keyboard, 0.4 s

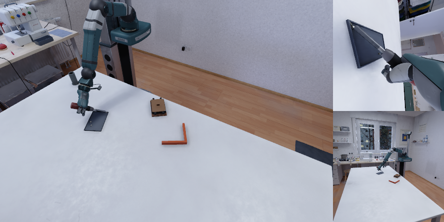R -489 745 704, -50 84 -22, 29 -7 -95, 0, tips 35 65 102, 20 40 64, 6 40 63. Base. Camera 780, 1 71 70, 100 -2 0

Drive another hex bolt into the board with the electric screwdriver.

> a3 r11 s2 j1
